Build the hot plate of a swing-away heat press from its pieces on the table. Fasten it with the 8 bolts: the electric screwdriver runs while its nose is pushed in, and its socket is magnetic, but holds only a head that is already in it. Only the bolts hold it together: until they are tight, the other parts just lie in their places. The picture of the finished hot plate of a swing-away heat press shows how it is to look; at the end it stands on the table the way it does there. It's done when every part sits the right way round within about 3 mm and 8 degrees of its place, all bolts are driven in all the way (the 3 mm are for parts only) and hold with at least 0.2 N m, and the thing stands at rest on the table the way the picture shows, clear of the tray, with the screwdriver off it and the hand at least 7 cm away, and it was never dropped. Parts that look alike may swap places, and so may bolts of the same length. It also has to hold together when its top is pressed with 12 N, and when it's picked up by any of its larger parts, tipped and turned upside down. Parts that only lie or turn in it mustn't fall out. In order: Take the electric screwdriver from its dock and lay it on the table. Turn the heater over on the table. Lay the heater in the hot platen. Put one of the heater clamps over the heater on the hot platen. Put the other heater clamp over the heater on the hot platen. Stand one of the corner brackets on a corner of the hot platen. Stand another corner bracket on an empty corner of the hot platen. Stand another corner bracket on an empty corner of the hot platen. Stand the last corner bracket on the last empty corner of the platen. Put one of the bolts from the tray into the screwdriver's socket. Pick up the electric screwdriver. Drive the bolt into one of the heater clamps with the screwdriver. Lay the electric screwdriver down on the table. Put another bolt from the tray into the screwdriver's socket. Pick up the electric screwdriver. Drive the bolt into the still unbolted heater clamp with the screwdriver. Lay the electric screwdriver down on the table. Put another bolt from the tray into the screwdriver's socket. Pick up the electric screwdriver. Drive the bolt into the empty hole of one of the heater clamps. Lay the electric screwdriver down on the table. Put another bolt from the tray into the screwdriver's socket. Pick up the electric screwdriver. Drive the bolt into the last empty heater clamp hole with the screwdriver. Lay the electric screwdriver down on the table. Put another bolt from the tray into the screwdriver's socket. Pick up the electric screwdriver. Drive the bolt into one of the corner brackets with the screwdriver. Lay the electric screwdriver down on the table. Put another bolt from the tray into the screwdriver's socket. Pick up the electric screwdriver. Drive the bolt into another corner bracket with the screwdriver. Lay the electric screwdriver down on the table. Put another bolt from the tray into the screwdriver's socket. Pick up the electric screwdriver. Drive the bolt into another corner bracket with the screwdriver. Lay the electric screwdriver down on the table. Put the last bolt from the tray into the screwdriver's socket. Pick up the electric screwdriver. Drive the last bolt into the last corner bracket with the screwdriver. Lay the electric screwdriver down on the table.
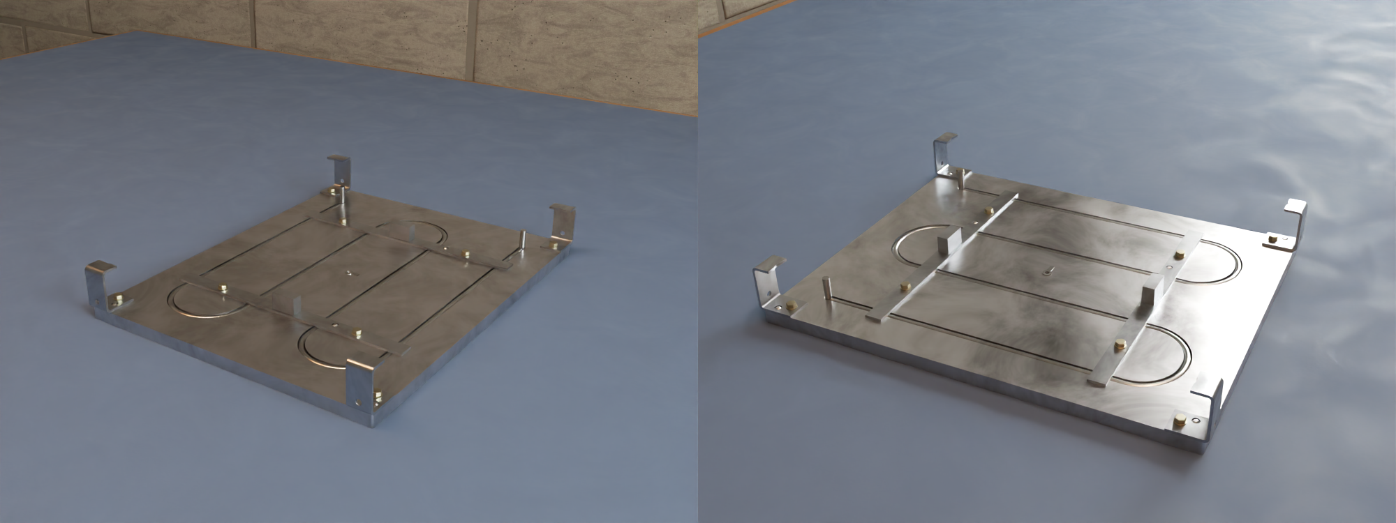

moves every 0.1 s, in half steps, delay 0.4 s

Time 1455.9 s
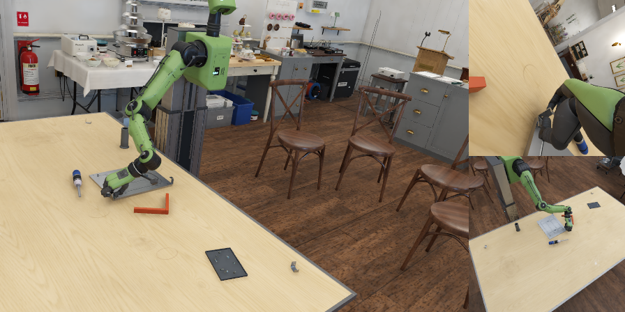C524 R411721610464590527423488437003t518534606i518560608m506543573r490540566e421654678

hold
hold
Rm500500501
hold
hold
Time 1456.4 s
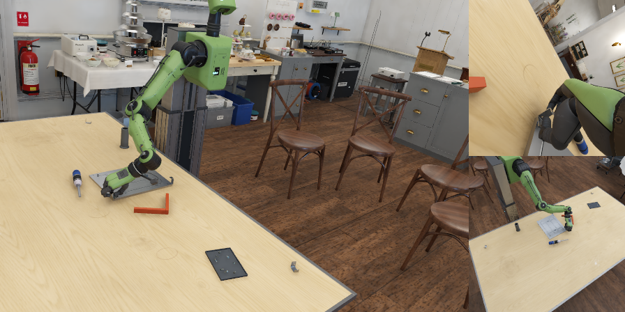C524 R411721610464590527423488437003t518534606i518560608m506544574r490540566e421654678

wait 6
Rm501500500
hold
hold
hold
hold
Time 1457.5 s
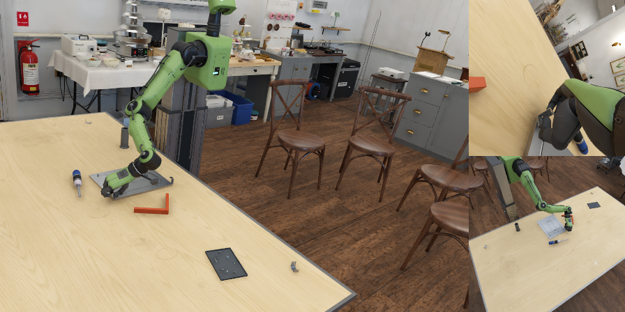C524 R411721610464590527423488437003t518534606i518560608m506544575r490540566e421654678

hold
Rm499500500
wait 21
Rt500504500i500495500
hold
Ri501495500
Ri501495500
Rt500501501i501495500
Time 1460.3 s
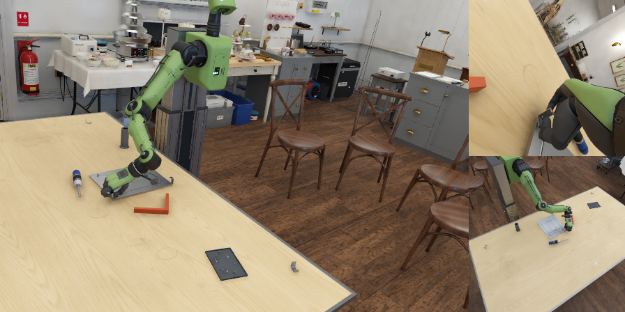C524 R411721610465590527423488437003t518534606i518560608m506544574r490540566e421654678

Rt500502500
Rt500503500i500499500
Rt500501499i500498499
Rt501504497i501495496m500500498r500500499
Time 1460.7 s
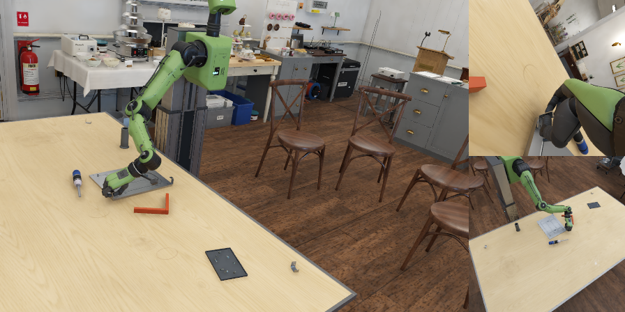C524 R411721610465590527423489437000t518538606i519554608m506543574r490540566e421654678

Rt501507495i502491494m500500497r500500497
Rt501508495m500500497
Ri502491495m500500497r500500497
Rm500500497r500500497
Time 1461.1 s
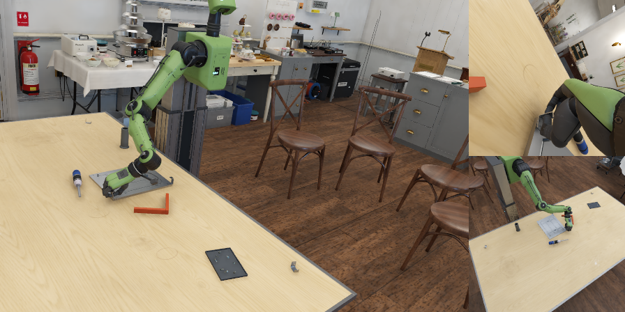C524 R411721610464590527423489437000t518539606i519552608m506543574r490540566e421654678

Rm500500497
Rm500500497r500500497
Rt501509495m500500497
Rm500500497r500501497
Rm500500497
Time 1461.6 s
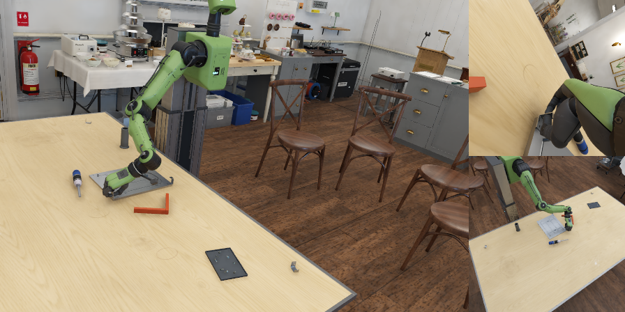C524 R411721610464590527423488437000t518539606i519551608m506544570r490540562e421654678

R500496500
R500494502500500502500m500501498r500501499
R500492502
R500490500r500501499
R500492500r499501499
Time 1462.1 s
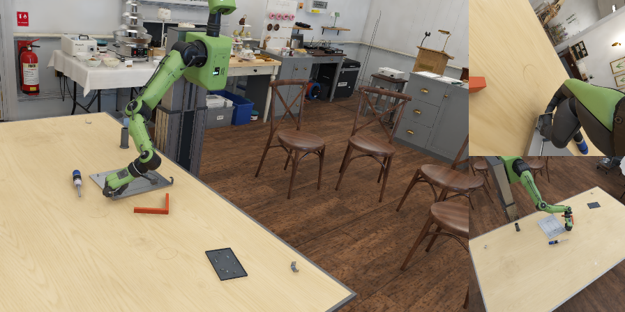C524 R411721610464590527423488437000t518539606i519551608m506544565r490541557e421654678

hold
hold
R500500500500500500500
hold
